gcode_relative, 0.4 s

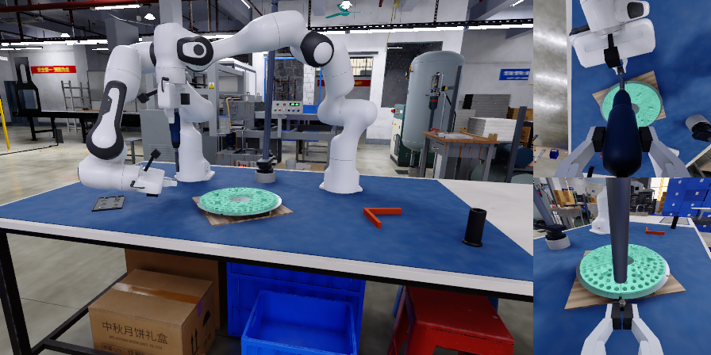R 493 -209 104, -46 87 -17, 88 47 0, 2. L 485 -197 319, 0 1 -100, -97 -26 0, 36. Camera 1406 326 380, -95 -21 -24, -22 97 1

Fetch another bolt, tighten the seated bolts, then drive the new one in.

T1 G91 G1 X0.1 Y-0.3 Z0.0 A0.0 B0.0 C0.0 S0.0
T2 G91 G1 X2.8 Y-3.9 Z-1.8 A0.0 B0.0 C0.0 S26.6
